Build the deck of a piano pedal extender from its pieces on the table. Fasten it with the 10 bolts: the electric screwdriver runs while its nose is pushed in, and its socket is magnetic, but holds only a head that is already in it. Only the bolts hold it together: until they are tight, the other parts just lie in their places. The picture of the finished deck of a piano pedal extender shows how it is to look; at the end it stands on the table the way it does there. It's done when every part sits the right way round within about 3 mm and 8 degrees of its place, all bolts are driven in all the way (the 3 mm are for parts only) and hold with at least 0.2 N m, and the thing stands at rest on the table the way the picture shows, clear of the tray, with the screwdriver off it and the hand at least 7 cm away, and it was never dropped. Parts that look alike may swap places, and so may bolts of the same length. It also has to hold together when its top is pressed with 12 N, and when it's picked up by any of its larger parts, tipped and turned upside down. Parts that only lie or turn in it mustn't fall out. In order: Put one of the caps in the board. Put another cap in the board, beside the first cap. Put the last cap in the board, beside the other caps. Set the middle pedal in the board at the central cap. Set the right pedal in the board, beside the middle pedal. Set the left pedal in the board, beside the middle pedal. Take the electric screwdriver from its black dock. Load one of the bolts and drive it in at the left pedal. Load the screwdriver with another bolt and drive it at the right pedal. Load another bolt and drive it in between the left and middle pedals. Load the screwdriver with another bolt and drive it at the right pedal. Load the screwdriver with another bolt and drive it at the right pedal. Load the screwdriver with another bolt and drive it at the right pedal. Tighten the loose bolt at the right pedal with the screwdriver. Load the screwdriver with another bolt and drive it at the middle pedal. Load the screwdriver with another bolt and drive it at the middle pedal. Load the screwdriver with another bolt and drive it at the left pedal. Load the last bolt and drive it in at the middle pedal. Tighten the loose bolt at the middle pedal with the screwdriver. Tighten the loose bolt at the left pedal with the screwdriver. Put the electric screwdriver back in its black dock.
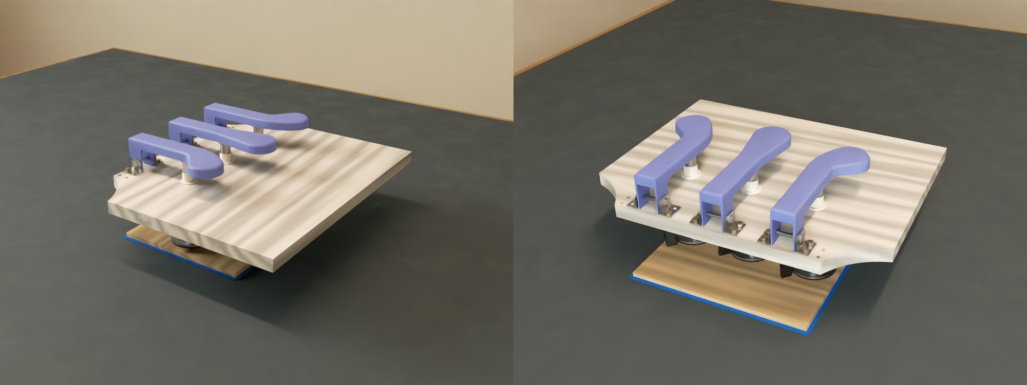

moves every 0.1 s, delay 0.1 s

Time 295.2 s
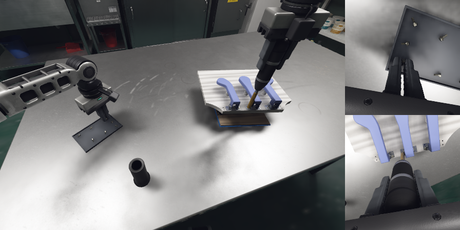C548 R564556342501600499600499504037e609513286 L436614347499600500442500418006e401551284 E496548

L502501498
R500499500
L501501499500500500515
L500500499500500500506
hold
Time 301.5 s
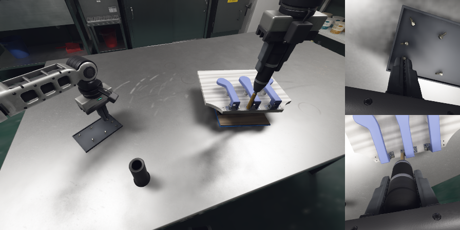C548 R564557342501600500600499504037e609514287 L436615347499600501438500421001e402551284 E496548

R500502500
hold
hold
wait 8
R500503501
hold
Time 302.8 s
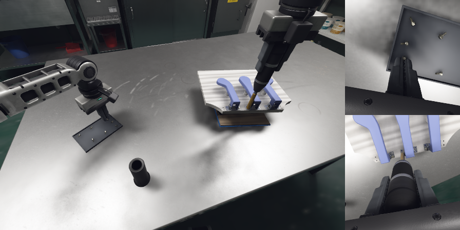C548 R564557342501600500600499504037e609514287 L436615347499600501438500421001e402551284 E496548

R499503500
R500502499
hold
R501502500
hold
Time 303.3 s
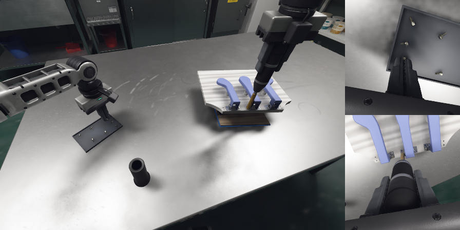C548 R564557342501600500600499504037e609514287 L436615347499600501438500421001e402551284 E496548

hold
R500502501
hold
hold
hold
